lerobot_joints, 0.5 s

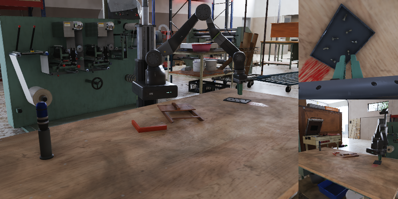R joints -58 54 78 2 43 -19, 415 451 49, 2 8 -100, -97 24 0, 11. Torso joints 439. Base. Camera 1902 -624 420, -93 29 -23, 30 95 -1
{"j1.pos": -57.8, "j2.pos": 54.0, "j3.pos": 78.1, "j4.pos": 2.1, "j5.pos": 42.8, "j6.pos": -19.4, "grip.pos": 10, "t1.pos": 438.8, "forward.pos": 0.0, "left.pos": 0.0, "turn_left.pos": 0.0}

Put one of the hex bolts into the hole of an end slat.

{"j1.pos": -57.5, "j2.pos": 56.3, "j3.pos": 80.1, "j4.pos": 2.3, "j5.pos": 38.5, "j6.pos": -20.1, "grip.pos": 10, "t1.pos": 438.7, "forward.pos": 0.0, "left.pos": 0.0, "turn_left.pos": 0.0}
